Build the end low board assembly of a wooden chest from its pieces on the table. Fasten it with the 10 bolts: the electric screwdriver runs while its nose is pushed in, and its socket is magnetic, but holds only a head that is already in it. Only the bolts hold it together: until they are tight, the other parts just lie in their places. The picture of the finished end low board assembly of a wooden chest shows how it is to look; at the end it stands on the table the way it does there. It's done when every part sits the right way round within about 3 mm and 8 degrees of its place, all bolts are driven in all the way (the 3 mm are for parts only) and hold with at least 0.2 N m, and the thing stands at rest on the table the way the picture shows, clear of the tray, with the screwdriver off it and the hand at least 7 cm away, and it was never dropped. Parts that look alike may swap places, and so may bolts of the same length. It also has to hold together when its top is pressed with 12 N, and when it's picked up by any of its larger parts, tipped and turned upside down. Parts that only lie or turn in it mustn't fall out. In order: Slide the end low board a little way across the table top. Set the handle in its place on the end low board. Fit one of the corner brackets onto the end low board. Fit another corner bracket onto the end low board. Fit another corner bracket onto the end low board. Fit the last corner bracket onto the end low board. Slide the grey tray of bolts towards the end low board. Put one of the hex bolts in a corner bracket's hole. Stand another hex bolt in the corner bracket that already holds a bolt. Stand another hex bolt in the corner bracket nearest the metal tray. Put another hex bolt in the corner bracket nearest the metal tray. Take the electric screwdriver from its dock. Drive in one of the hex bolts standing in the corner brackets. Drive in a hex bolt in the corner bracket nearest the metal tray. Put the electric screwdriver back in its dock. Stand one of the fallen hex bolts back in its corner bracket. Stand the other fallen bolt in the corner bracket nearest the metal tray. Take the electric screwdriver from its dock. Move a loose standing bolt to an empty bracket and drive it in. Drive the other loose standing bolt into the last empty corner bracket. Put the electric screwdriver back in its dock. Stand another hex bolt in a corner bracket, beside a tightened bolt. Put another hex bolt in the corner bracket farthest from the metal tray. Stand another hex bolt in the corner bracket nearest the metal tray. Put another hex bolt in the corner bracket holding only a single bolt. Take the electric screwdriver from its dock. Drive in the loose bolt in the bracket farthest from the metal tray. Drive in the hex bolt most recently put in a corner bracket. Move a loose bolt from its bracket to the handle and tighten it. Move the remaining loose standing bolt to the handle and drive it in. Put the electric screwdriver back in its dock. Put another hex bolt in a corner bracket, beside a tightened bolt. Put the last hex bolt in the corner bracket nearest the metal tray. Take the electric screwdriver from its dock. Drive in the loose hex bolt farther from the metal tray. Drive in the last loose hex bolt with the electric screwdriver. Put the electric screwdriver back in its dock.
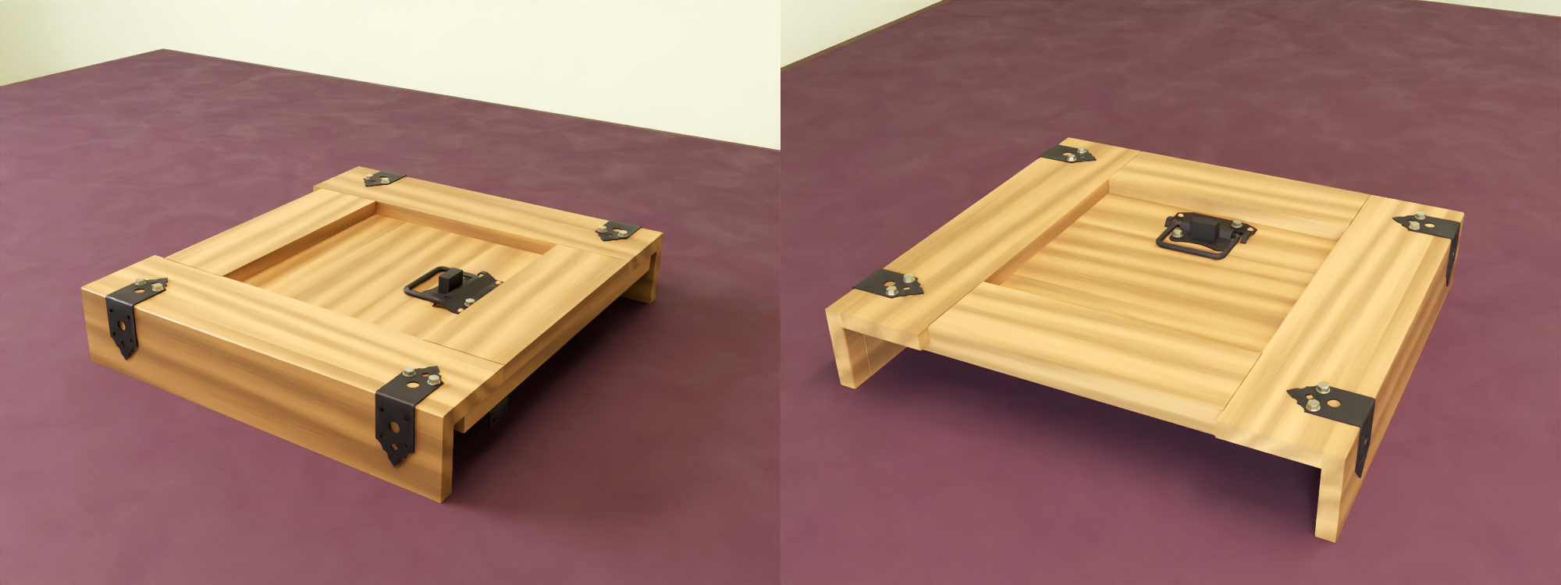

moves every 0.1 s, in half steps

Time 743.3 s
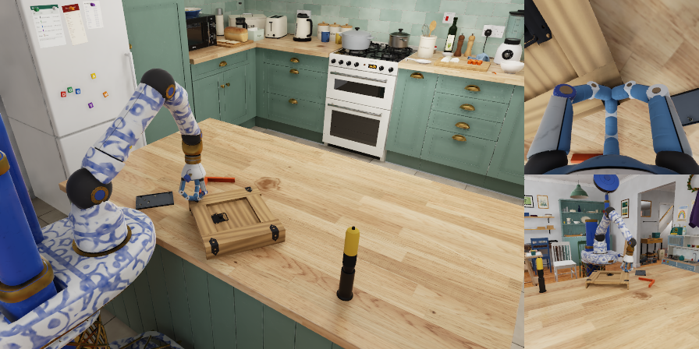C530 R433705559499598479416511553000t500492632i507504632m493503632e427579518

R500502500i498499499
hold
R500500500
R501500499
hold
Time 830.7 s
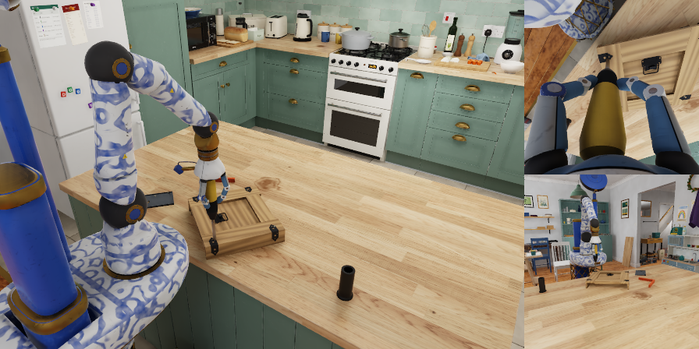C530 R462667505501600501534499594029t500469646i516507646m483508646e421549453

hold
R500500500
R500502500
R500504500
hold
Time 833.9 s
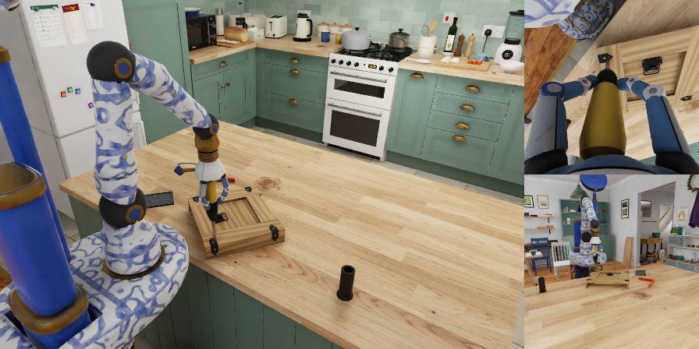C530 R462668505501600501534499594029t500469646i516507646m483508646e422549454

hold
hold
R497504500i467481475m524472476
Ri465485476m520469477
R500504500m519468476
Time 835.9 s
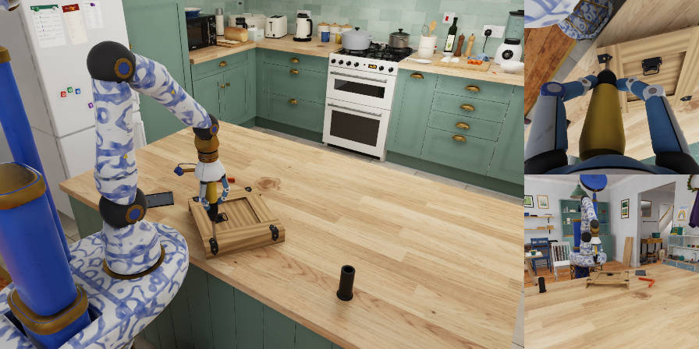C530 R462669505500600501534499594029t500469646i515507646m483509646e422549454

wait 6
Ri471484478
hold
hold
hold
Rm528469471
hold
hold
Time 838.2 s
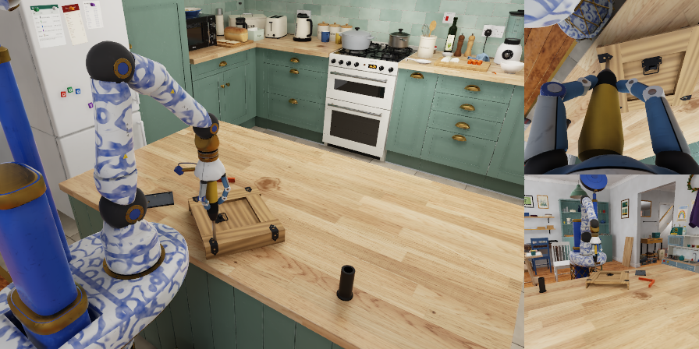C530 R462668505500600501534499594029t500469646i513508645m480508646e422549453

R501484499
R501466499
R499452499m533472470
R500450500i476482480
R503450500
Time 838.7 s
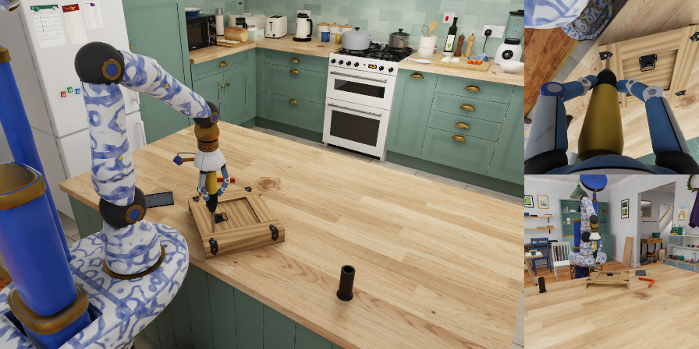C530 R463659505499600501534499594029t500469646i513508645m480508646e418549449

R506450497i476481480
R517458489500502500500
R540470482500506500500
R563484471499510499500m533473470
R581492463499510499500
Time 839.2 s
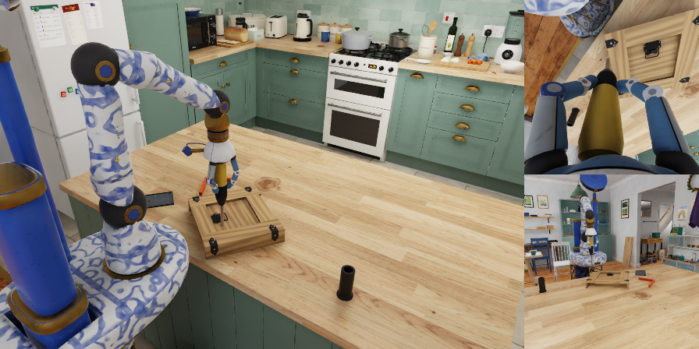C530 R471651501499600501538499593029t500469646i513508645m481508646e417549447

R591494459500510500500i477481481
R594496457500512500500
R594498457499512499500
R593498459499512499500
R595498461499512499500m534473470
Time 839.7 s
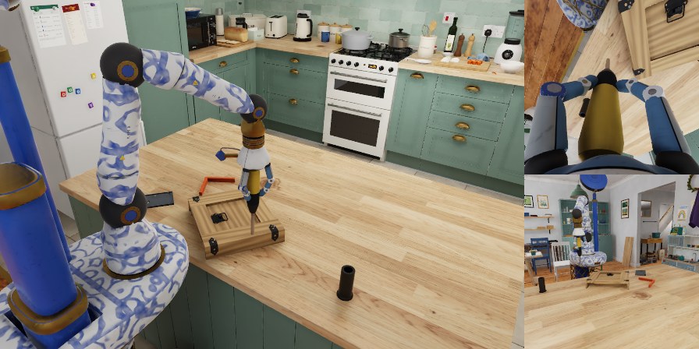C530 R498650488499600501548500588029t500469646i513508645m481508646e428550453

R593498462499512499500t499535482i477480481
R593500459499512499500t499535482m534474470
R596500457500512497500
R595498455500512497500t499535481i477480481m534474469
R594498457500514497500t499535481e564530519
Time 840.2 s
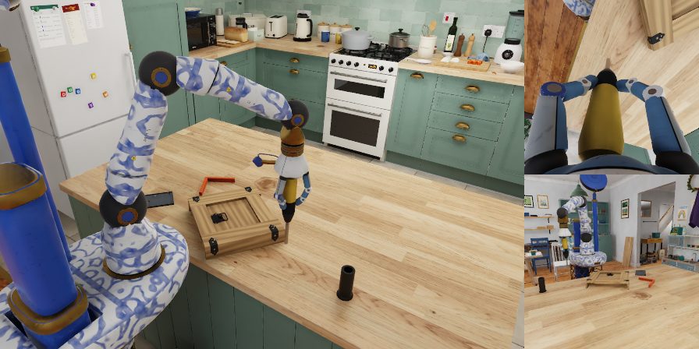C530 R524650477499600501558500582029t500469646i513508646m481508646e446555459

R589500458499514499500t499535481
R589500458499512499500t499535481i478480481m534474469
R592498455500512497500t499535482
R592496455500512497500t499535482m535474469
R586498458500512497500t499535482
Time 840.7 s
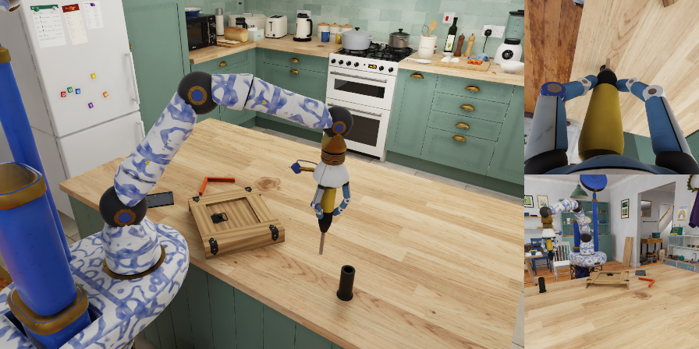C530 R546651466499600501566500575029t500469646i514507646m481508646e465567461

R582500459499510499500t499535482
R575500463499510499500t499535482
R559498472500508497500t499535482
R539498483t499535482i477480482
R517496492500502497500t499535482
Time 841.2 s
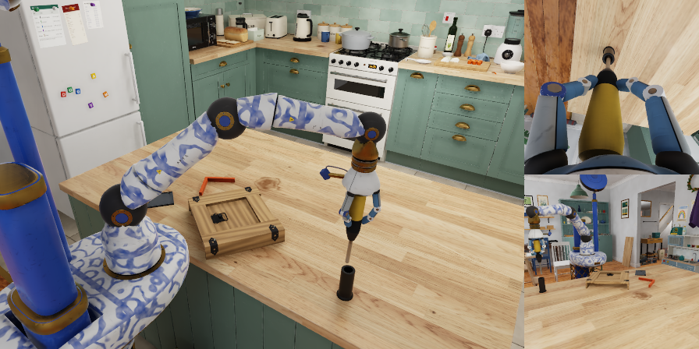C530 R564651457499600501571500570029t500469646i514507646m482508646e481580457

R504496499t499535482
Rt499535482
Rt499535482
Rt499535482
Rt499535482
Rt499535482
Rt499535482
Rt499535482
Rt499535481m534474468
Rt499535482i477481482
R499500501t499535482
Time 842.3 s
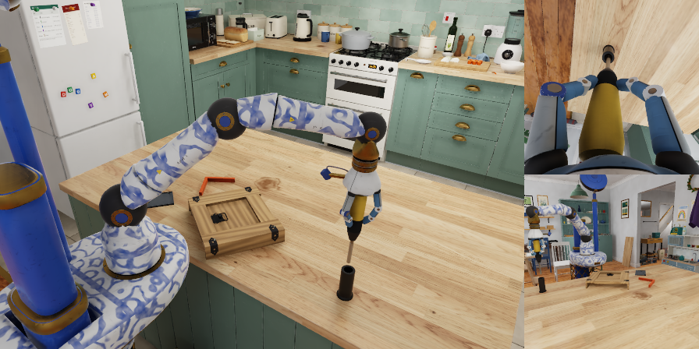C530 R564651457500600501572499570029t500469646i515507646m482509646e481581457

R500512503499500499500t499535482
R500522503497500497500t499535482
R499526501496500496500t499535482
R499522499t499535482i478481482
R500520497t499535482
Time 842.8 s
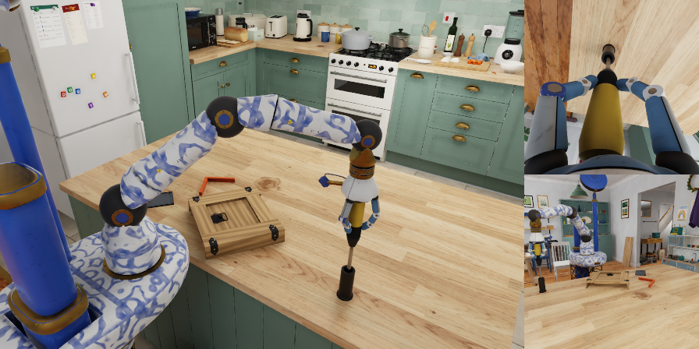C530 R565657458502600499572499570029t500469646i515507646m482509646e480580459

R501520499t499535481
R500522500t499535481m534473468
R499522501t499535482
R500524503t499535482
R499528501t499535482
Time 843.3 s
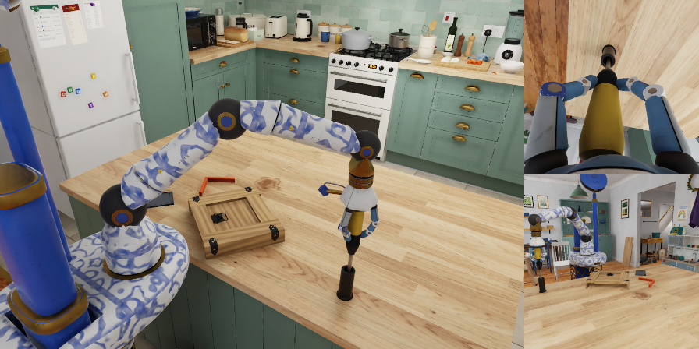C530 R565664458502600499572499570029t500469646i515507646m483509646e481582459

R499538501t499535482
R497544500t499535482
R499542501t499535482
R500534500t499535482
R499516499t499535482
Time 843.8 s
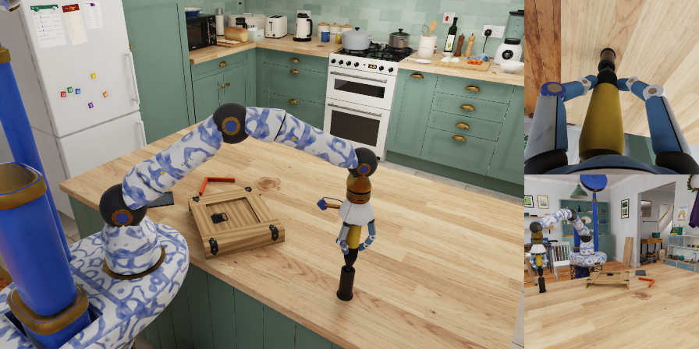C530 R565675458502600499572499570029t500469646i515507646m483509646e483585460

R499502499t499535482
Rt499535482
Rt499535482i478481483
Rt499535482
Rt499535482
R500500500t499535482
R500502500t499535482
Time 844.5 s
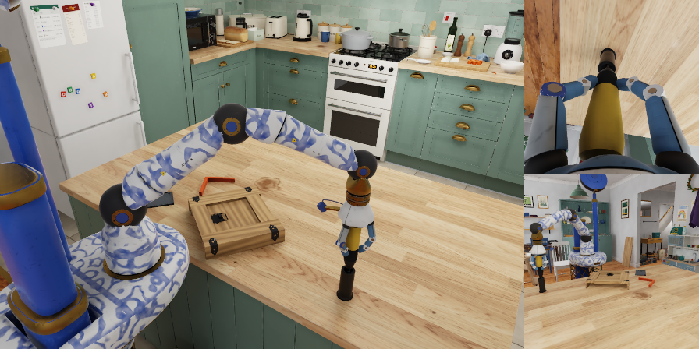C530 R565676458502600499572499570029t500469646i515507646m483509646e484585460

R499504499t499535482
R499504499t499535482
R500504500t499535482m534473467
R500504500t499535482
R500504500t499535482i478482483
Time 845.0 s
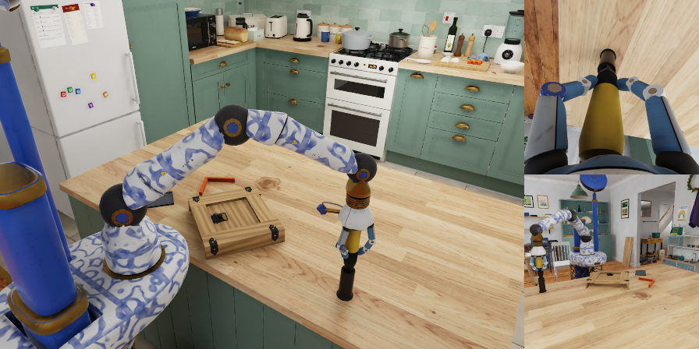C530 R565678458502600499572499570029t500469646i515507646m483509646e484586460

R500504500t499535481
R500504500t499535481
R500504500t499535482
R500504500t499535482
R501506501t499535482
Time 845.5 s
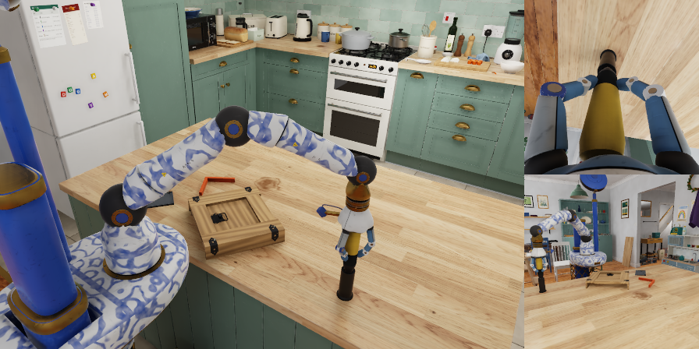C530 R565680457502600499572499570029t500469646i515507646m483509646e485586460

R500496500t499535481
Rt499535481
Rt499535482
Rt499535482
Rt499535482
Rt499535482
Rt499535482
Rt499535482
Rt499535482
Rt499535482
Rt499535482
R500500500t499530485i480485486m531475472
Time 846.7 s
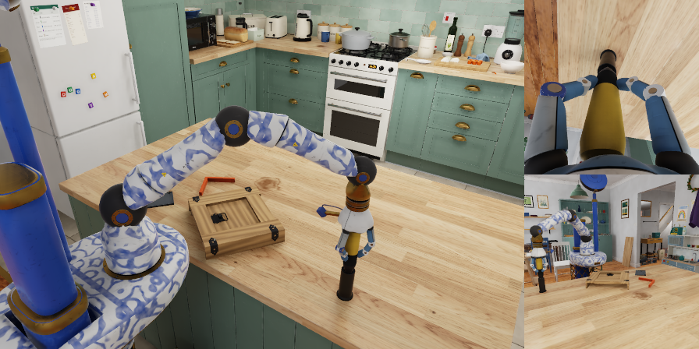C530 R565680457502600499572499570029t500469646i516507646m483509646e484586460

Rt499514495i491493495m514488491
Rt500499500i500500501m500500501
R501498501t500499500i501501500m499501500
Rt500499500i501501500m498501500
Rt500499500i501501499
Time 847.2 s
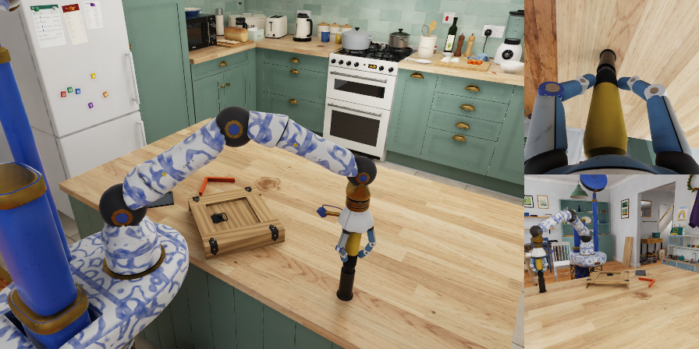C530 R565680458502600499572499570035t500466646i518508647m481511647e485587460

Rt500497500i504502499m496502499
Rt500492500i511507499m488507499
Rt500493500i512508500m489506500
Rt500497500m492505500
Rt500499500i507505500m495503500
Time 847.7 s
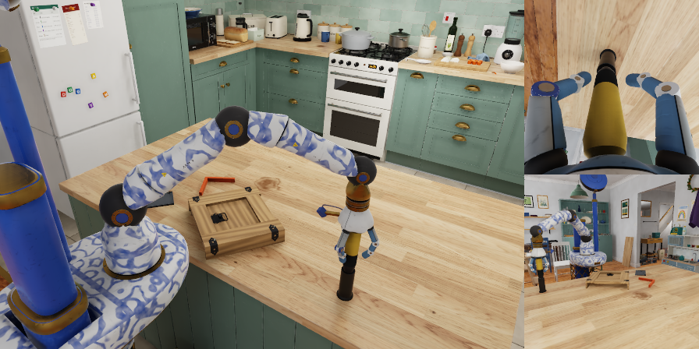C530 R565680458502600499572499570056t500459646i529516646m470517646e485586460

Rt500496500i507505500m494504500
Rt500497500
Rt500499500m496503500
Rt500500501i504502500m496502500
Rt500495500i507504500m493504500
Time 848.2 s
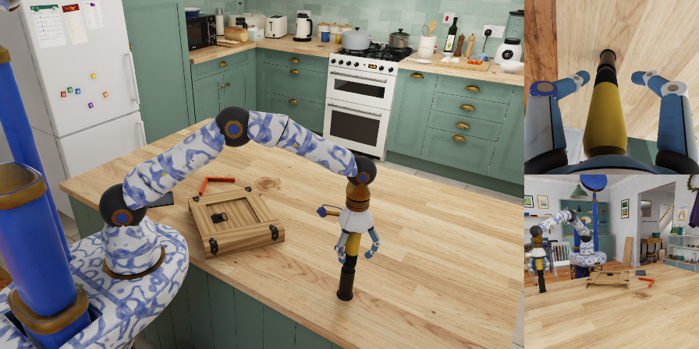C530 R565680458502600499572499570067t500456646i535520646m464520646e485587460

Rt500495500
hold
R500498500t500499500
R500486500
R500468500
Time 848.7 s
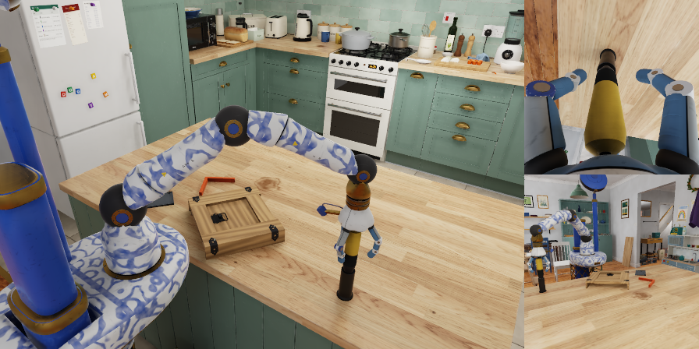C530 R565678458502600499572499570080t500452646i541524646m459524646e484586460

R500446500
R500432500
R500426500
R500426500
R500426500
